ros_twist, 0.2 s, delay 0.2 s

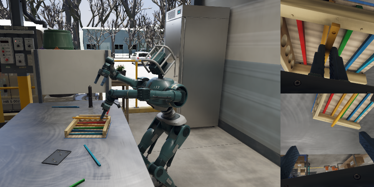R 440 -298 1086, 52 0 -86, 0 100 0, 110. L 492 -147 848, 34 -26 -90, 61 79 1, 10. Base. Camera 1164 1235 1387, -59 -78 -22, -80 60 1

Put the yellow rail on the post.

right_twist: {linear: {x: 0.000, y: 0.000, z: 0.000}, angular: {x: 0.00, y: 0.00, z: 0.00}}
right_gripper: {position: 0.110}
left_twist: {linear: {x: 0.002, y: 0.001, z: -0.005}, angular: {x: 0.00, y: 0.00, z: -0.02}}
left_gripper: {position: 0.000}
cmd_vel: {linear: {x: 0.000, y: 0.000}, angular: {z: 0.00}}
